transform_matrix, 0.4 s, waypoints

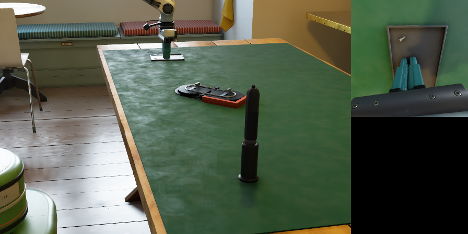R 748 415 16, 0 0 -100, -9 100 0, 6. Base. Camera 336 -1912 578, 18 92 -34, 98 -19 0
matrix: -0.996 -0.094 -0.003 0.748 -0.094 0.996 0.003 0.415 0.002 0.003 -1.000 0.016; gripper: 0.006
base: 0.000 0.000 0.000

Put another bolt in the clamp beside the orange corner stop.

matrix: -0.994 -0.112 -0.003 0.745 -0.112 0.994 0.003 0.411 0.003 0.003 -1.000 0.029
